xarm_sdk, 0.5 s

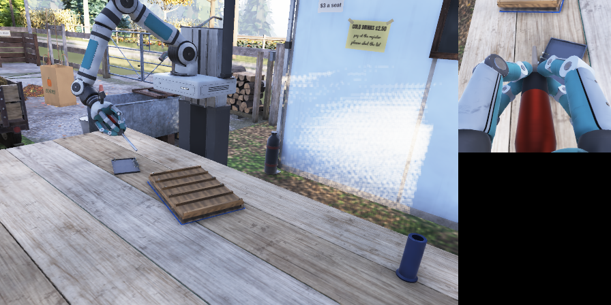R 500 103 892, -13 82 -56, 39 -48 -79, 20, tips 0 -19 146, 18 -5 145, 10 15 145, -11 14 145, -17 -6 146. Base. Camera 1209 1268 1293, -73 -59 -34, -65 76 5
arm.set_servo_cartesian([499.9, 102.6, 892.2, -125.1, -14.7, 19.1])
arm.set_gripper_position(109)
arm.move_thumb(0.0, -18.5, 145.5)
arm.move_index(17.9, -5.1, 145.4)
arm.move_middle(10.2, 14.9, 145.4)
arm.move_ring(-10.8, 14.3, 145.4)
arm.move_little(-17.4, -5.8, 146.0)
base.move(0.0, 0.0, 0.0)

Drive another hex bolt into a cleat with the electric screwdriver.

arm.set_servo_cartesian([466.2, -7.2, 871.6, -115.2, -14.2, -12.8])
arm.set_gripper_position(28)
arm.move_thumb(2.0, -1.5, 134.5)
arm.move_index(-7.7, 8.4, 124.9)
arm.move_middle(-3.0, -7.1, 129.3)
arm.move_ring(7.0, -8.0, 126.3)
arm.move_little(5.6, 0.2, 131.0)
base.move(0.0, 0.1, 0.0)
